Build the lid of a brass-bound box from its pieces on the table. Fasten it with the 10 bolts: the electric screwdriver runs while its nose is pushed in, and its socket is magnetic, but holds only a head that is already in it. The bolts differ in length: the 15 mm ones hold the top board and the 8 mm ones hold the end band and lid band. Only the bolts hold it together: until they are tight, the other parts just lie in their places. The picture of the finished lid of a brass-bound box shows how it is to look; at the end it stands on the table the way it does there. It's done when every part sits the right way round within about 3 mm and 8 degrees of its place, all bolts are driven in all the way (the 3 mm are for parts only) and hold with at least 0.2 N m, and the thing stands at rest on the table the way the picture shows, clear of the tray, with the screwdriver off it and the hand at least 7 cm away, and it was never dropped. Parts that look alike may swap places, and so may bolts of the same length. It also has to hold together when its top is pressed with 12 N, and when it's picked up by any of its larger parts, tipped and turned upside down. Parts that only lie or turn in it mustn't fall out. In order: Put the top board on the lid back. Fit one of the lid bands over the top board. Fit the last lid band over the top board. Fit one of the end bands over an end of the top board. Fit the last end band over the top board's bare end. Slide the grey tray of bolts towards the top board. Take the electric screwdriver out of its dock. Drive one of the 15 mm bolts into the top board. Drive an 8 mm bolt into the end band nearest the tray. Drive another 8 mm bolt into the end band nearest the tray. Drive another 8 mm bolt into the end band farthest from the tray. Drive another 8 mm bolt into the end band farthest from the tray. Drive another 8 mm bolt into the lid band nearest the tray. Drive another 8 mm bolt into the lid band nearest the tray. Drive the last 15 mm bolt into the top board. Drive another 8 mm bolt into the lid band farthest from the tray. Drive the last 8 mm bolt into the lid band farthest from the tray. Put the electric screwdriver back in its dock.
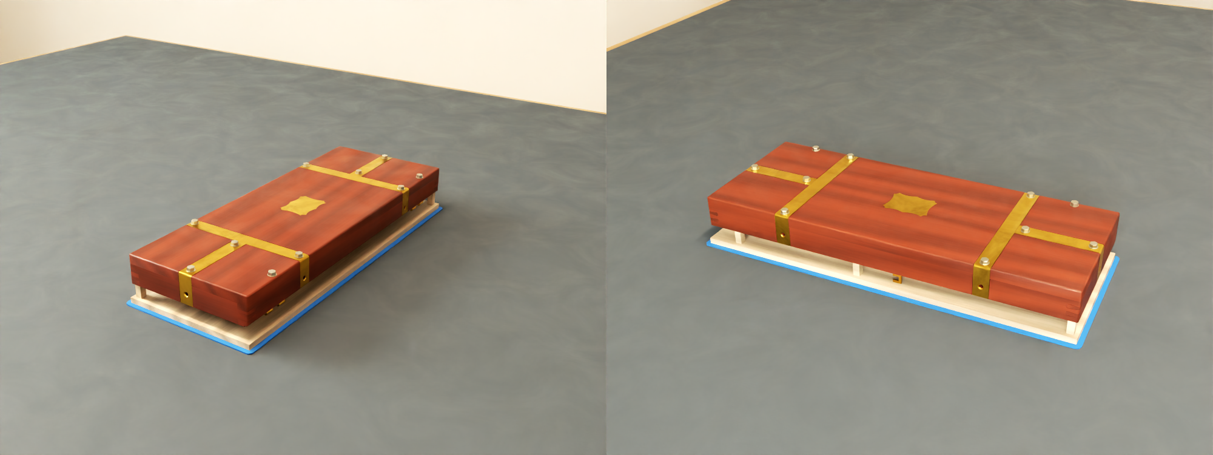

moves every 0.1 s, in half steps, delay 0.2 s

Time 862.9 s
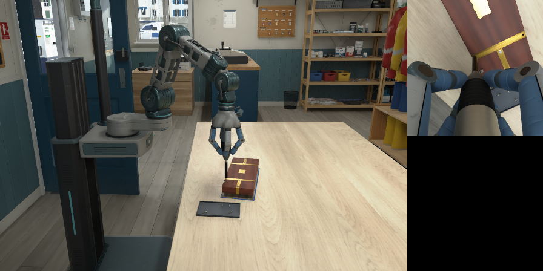C516 R519607567499600495511495401024t500474655i528500656m500516656r485500656e471504607

R501504501t499526486i461490474m495469478r536490472
R501506501t499526486i461490474m495469478r536490473
R503506503t499526486i461490474m495469478r536490473
R500506503t499526486i461490474m495469478r536490472
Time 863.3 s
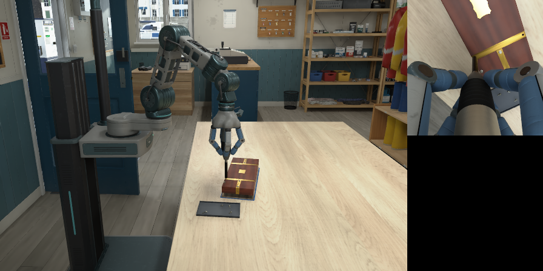C516 R519607567499600495511495401024t500474655i528500656m500516656r485500656e471504607

Rt499526486i461490474m495469478r536490473
R497504503t499526486i461490475m495469479r536490473
R497506500i461490474m495469478r536490472
Rt499527485i461490474m495469478r537490472
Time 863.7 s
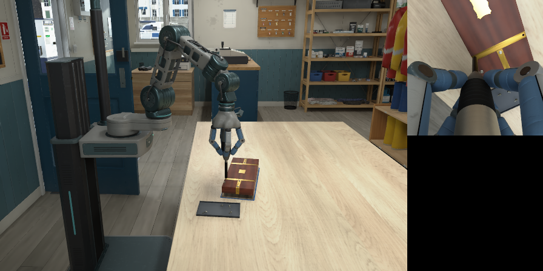C516 R519607567499600494511495401024t500474655i528500656m500516656r485500656e471504607

R497506497t499526486i461490474m495469478r537490472
R500506497t499526486i461490474m495469478r536490472
Rt499526486i461490474m495469478r536490472
R503506500t499526486i461490474m495469478r536490472
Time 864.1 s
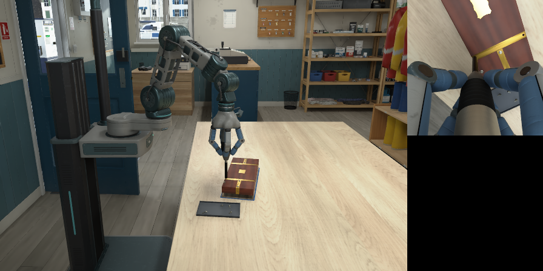C516 R519607567499600495511495401024t500474655i528500656m500516656r485500656e471504607

Rt499526486i461490474m495469478r536490472
Rt499526486i461490474m495469478r536490472
Rt499526486i461490474m495469478r536490472
R499506501t499526486i461490474m495469478r536490472
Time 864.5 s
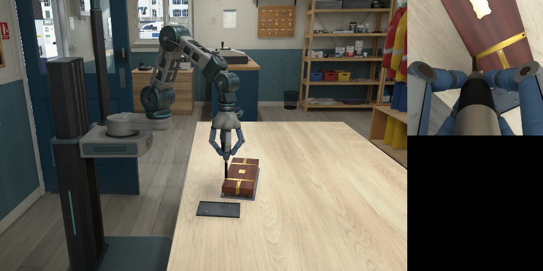C516 R519607567499600495511495401024t500474655i528500656m500516656r485500656e472504607

Rt499526486i461490474m495469478r536490472
Rt499526486i461490474m495469478r536490472
Rt499526486i461490474m495469478r536490472
R500506500t499526486i461490474m495469478r536490472
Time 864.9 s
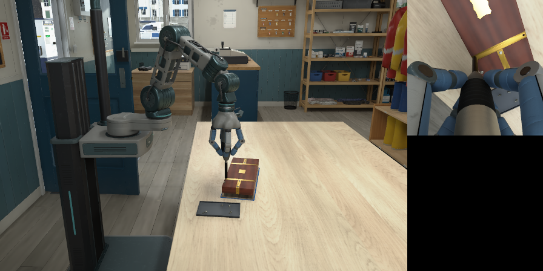C516 R519607567499600495511495401024t500474655i528500656m500516656r485500656e471504607

Rt499526486i461490474m495469478r536490472
Rt499526486i461490474m495469478r536490472
R500506500t499526486i461490474m495469478r536490472
Rt499526486i461490474m495469478r536490472
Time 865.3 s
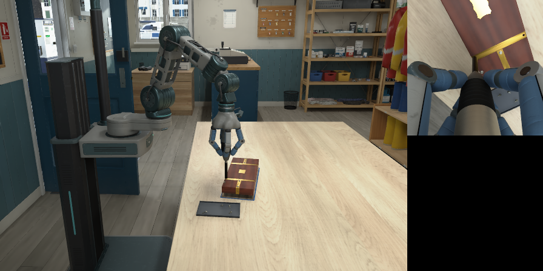C516 R519608567499600495511495401024t500474655i528500656m500516656r485500656e471504607

Rt499526486i461490474m495469478r536490472
R500506500t499526486i461490474m495469478r536490472
Rt499526486i461490474m495469478r536490472
Rt499526486i461490474m495469478r536490472
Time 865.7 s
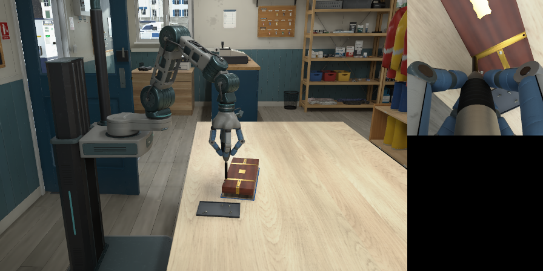C516 R519608567499600495511495401024t500474655i528500656m500516656r485500656e472504607

R500506500t499526486i461490474m495469478r536490472
Rt499526486i461490474m495469478r536490472
Rt499526486i461490474m495469478r536490472
R499506501t499526486i461490475m495469478r536490473
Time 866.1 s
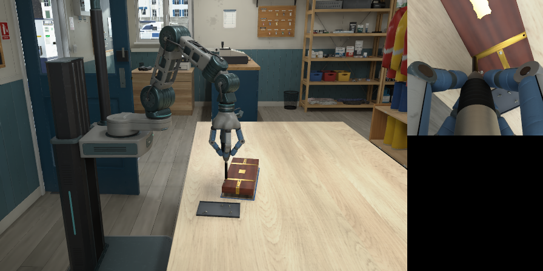C516 R520608567499600495511495401023t500474655i528500656m500516656r485500656e472504607

Rt499526486i461490474m495469478r536490472
Rt499526486i461490474m495469478r536490472
Rt499526486i461490475m495469478r536490472
Rt499526486i461490475m495469478r536490472
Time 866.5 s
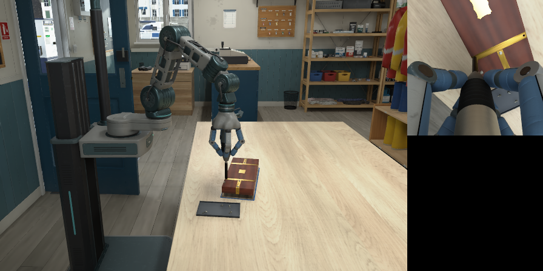C516 R519608567499600495511495401024t500474655i528500656m500516656r485500656e472504607

R500506500t499526486i461490475m495469478r536490472
Rt499526486i461490474m495469478r536490472
Rt499526486i461490474m495469478r536490472
Rt499526486i461490474m495469478r536490472
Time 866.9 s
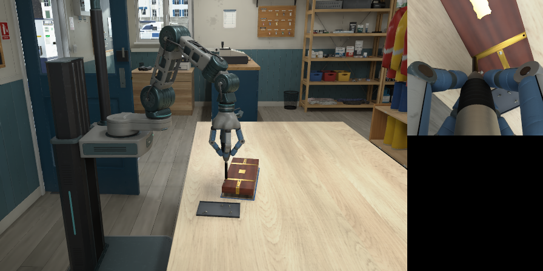C516 R519608567499600495511495401024t500474655i528500656m500516656r485500656e472504607

Rt499526486i461490474m495469478r536490472
Rt499526486i461490474m495469478r536490472
R500502500t499526486i461490474m495469478r536490472
R499496501t499526486i461490474m495469478r536490472
R499494501t499526486i461490474m495469478r536490472
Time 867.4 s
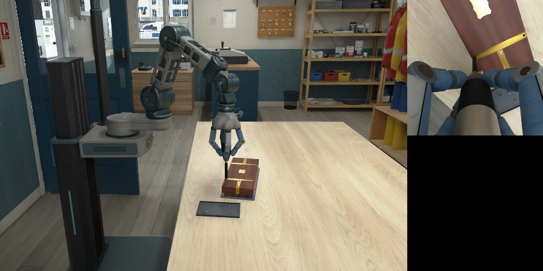C516 R519608567499600495511495401024t500474655i528500656m500516656r485500656e472504607

Rt499526486i461490475m495469478r536490472
R500502500t499527486i461490475m495469478r537490472
R500508500t499527486i461490475m495469478r537490472
R500512500t499526486i461490475m495469478r536490472
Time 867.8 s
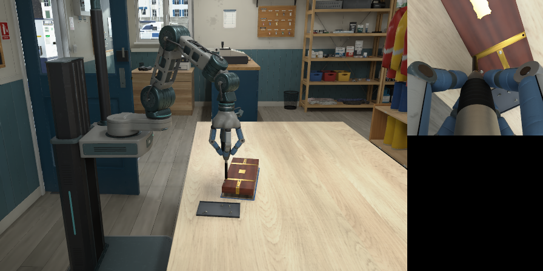C516 R519607567499600495511495401024t500474655i528500656m500516656r485500656e471504607

R500510500t499526486i461490474m495469478r536490472
R500508500t499526486i461490474m494469478r536490472
Rt499526486i461490475m494469478r536490473
R500502500t499526486i461490475m494469478r536490472
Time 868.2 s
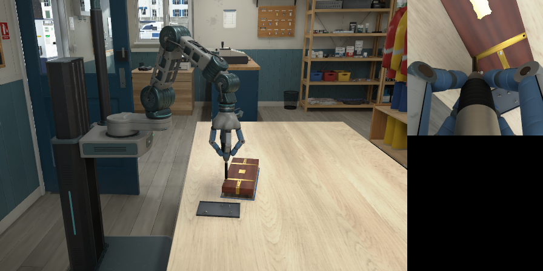C516 R520608567499600495512495401024t500474655i528500656m500516656r485500656e472504607

R500496500t499526486i461490475m494469478r536490472
R499494501t499526486i461490475m494469478r536490472
R497492500t499526486i461490475m494469478r536490472
R499492499t499527486i461490475m494469479r537490472
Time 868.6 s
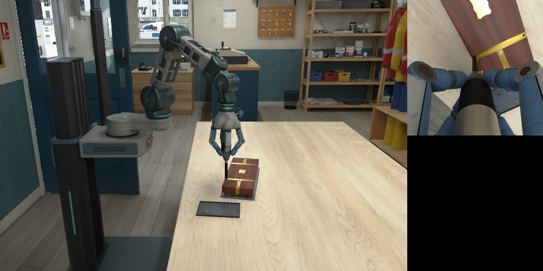C516 R519607567499600495511495401024t500474655i528500656m500516656r485500656e471504607

R499488499t499527485i461490474m494469478r537491471
Rt499526485i461490474m494469478r537490471
Rt499526486i461490474m494469478r536490472
Rt499526486i461490475m494469478r536490472
